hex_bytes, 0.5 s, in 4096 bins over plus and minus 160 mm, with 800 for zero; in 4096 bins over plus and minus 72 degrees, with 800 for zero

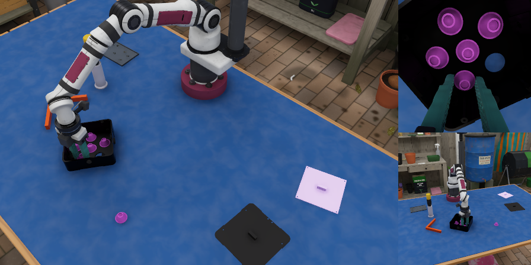R -369 946 696, 0 100 -1, 91 0 -42, 32. Camera 961, 0 77 64, 100 0 0

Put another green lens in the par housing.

80C7FC8008047FE800680
